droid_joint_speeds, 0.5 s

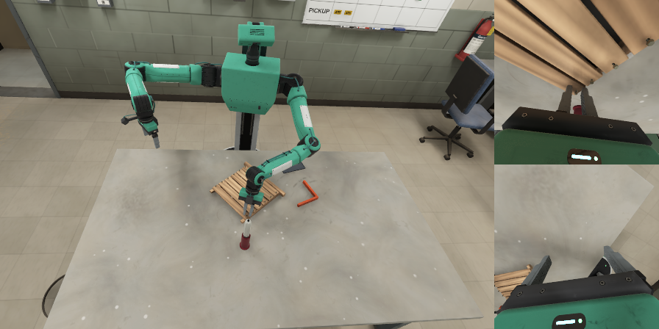R joints 110 68 -101 99 -81 96 -106, 558 -442 252, -1 0 -100, -69 -73 0, 106. L joints 68 18 -72 70 52 -74 39, 777 75 44, 39 -7 -92, 19 98 1, 18. Torso joints 565. Base. Camera 1475 58 1127, -69 -1 -73, -10 99 8

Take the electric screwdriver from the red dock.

[0.00, 0.00, 0.00, 0.00, 0.00, 0.00, 0.00, 0.04, 0.02, 0.01, 0.01, 0.01, 0.01, -0.03, 0.00, 0.83, 0.000, 0.000, 0.000, 0.000]
